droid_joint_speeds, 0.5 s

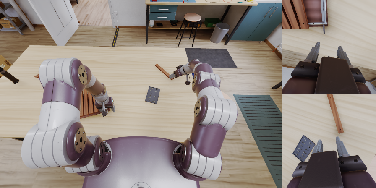R joints 14 47 48 29 38 42 -68, 651 -236 873, 40 34 -85, 50 -86 -11, 46. L joints 7 0 62 97 0 21 0, 346 221 868, -1 0 -100, 11 -99 0, 60. Torso joints 705. Base. Camera 13 1 1569, 55 1 -83, 2 -100 0

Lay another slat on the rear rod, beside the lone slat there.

[0.02, 0.86, -0.83, -0.30, 0.16, 0.15, -0.30, 0.51, 0.00, -0.04, -0.02, 0.03, 0.00, 0.03, 0.00, 0.36, -0.013, 0.000, 0.000, 0.000]
